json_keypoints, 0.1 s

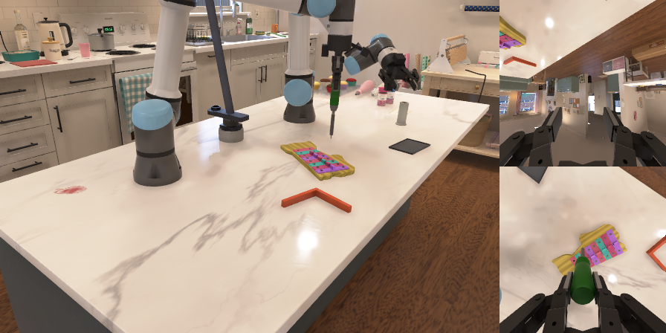R 406 60 270, 1 1 -100, 46 -89 0, 29. L 558 287 246, 63 -65 -42, 72 70 0, 61. Camera 979 -1115 516, -57 72 -39, 78 62 1
{"right": {"points": [404.7, 59.7, 390.2, 394.4, 82.0, 270.2, 417.0, 38.7, 270.2]}, "left": {"points": [481.6, 365.2, 296.4, 586.5, 315.2, 246.1, 528.7, 258.9, 246.4]}}

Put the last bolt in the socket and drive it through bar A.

{"right": {"points": [379.2, 43.5, 368.2, 375.1, 52.4, 248.2, 384.4, 34.7, 248.2]}, "left": {"points": [481.4, 366.4, 300.8, 586.7, 317.5, 250.3, 529.4, 260.7, 250.2]}}
